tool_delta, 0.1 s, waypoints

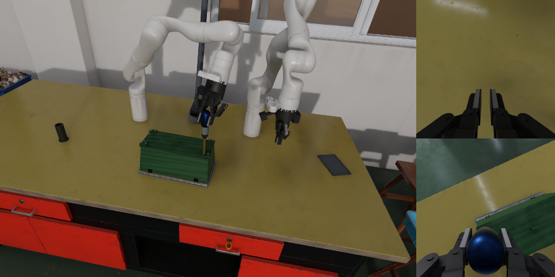R 15 494 831, -25 90 -35, -81 0 58, 35. L 310 577 836, 0 100 0, 0 0 100, 11. Camera 809, 3 58 82, 100 -5 0

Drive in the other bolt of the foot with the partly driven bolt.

R503489481501499499490 L500500500
